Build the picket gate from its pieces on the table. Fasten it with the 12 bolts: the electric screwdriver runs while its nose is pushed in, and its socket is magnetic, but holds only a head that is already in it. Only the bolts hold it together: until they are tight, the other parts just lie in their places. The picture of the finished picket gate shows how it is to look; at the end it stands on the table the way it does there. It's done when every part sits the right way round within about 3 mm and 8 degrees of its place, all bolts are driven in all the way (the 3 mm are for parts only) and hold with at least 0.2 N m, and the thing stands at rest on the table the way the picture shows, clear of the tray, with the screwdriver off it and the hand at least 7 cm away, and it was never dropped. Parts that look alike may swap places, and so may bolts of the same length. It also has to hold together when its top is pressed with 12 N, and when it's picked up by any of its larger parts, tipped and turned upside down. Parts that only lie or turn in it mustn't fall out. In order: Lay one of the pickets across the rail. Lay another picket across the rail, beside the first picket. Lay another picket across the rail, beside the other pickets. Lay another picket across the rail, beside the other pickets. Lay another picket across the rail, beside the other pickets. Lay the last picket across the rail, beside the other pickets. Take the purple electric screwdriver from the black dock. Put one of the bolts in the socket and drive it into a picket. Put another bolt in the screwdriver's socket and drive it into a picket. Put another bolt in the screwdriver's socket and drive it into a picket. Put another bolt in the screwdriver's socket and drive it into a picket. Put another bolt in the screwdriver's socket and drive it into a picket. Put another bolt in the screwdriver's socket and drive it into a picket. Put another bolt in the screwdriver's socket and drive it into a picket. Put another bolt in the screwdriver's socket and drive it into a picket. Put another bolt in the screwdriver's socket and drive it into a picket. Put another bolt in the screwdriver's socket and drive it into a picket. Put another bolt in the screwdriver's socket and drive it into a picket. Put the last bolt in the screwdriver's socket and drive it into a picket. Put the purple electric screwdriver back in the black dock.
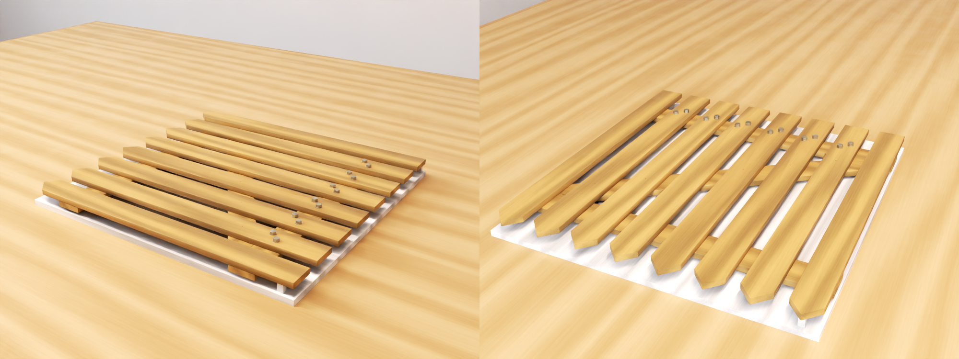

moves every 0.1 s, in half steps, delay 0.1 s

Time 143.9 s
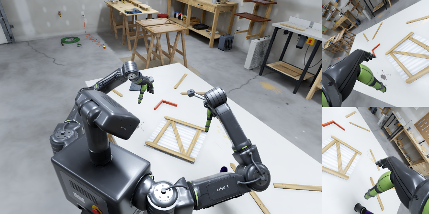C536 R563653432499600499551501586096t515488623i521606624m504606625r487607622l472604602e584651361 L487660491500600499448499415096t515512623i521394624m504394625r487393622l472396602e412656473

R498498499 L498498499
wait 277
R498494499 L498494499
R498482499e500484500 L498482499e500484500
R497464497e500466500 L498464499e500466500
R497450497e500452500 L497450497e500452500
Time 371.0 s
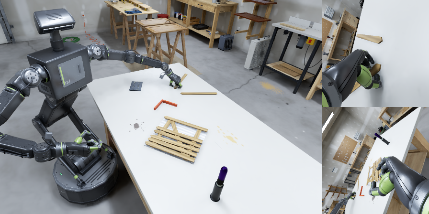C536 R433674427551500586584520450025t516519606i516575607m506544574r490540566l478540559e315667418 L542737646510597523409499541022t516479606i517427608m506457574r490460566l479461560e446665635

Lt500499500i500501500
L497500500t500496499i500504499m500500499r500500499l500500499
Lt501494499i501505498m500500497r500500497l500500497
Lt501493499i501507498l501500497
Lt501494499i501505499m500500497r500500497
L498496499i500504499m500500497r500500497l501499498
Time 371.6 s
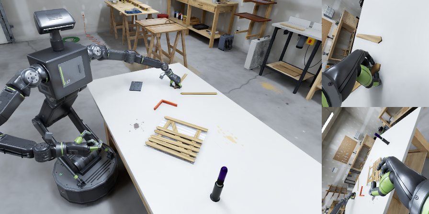C536 R434674427551500586584520450025t516519606i516575607m506544574r490540566l478540559e315667418 L541738646509597523409499541013t517473605i518433606m506457571r490460563l479461557e446665635

Lt500496499i500504500m500500497l500500498
Lt500496499m500500497r500500497l500500498
L499498502t501495499i501506499m500500497r500500497l500500498
L499500502t501494498i501506498m500500497l500499498
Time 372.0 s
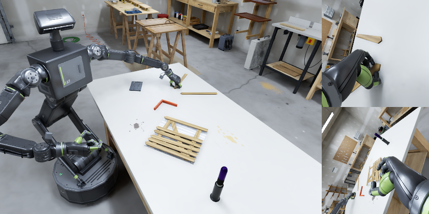C536 R434674427551500586584520450025t516519606i516575607m506544574r490540566l478540559e315667418 L542737646510597523409499541012t517472606i517434607m506456568r491460560l479461554e446665635

Lt501493498i501507498m500500497r500499497l500499498
Lm500500497l500499498
Lm500499498
Lr499499499l500499499
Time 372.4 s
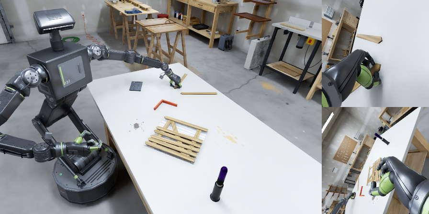C536 R433674427551500586584520450025t516519606i516575607m506544574r490540566l478540559e315667418 L542737646510597523409499541012t517472606i517434607m506456563r490459557l479459551e446665635

Lm500499499
Lr499498499
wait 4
L497500500
L497498500
L490496497501494498500
L476494488501486498500
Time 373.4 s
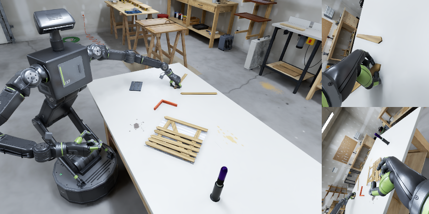C536 R434674427551500586584520450025t516519606i516575607m506544574r490540566l478540559e315667418 L541737646510597523409499541012t517472606i517434607m506455563r490457556l478458551e445664637

L461494481500480500500
L455496476500476500500t500493497
L452498474498474499500e479458529
L453498472497472500500
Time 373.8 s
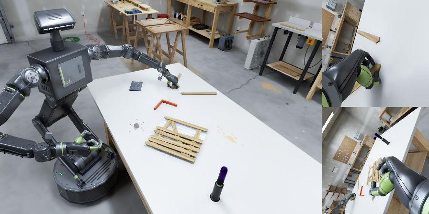C536 R434674427551500586584520450025t516519606i516575607m506544574r490540566l478540559e315667418 L535737643506596526404499529012t517472606i517434607m506455563r490457556l478458551e441656643

L452496474499472502500
L452496474500472500500
L455496476498474499500
L466498482498480499500
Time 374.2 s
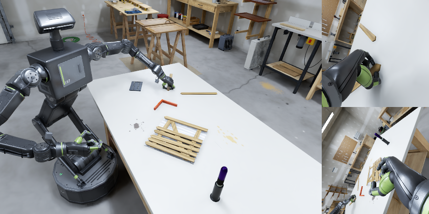C536 R434674427551500586584520450025t516519606i516575607m506544574r490540566l478540559e315667418 L524737637501597526400499509012t517472606i517434607m506455563r490457556l478458551e438649647

L478498489500486500500t501496498i501504498
L489498494t500499500i500501500
Lt500502500i500498500
Lt499504500i499496500
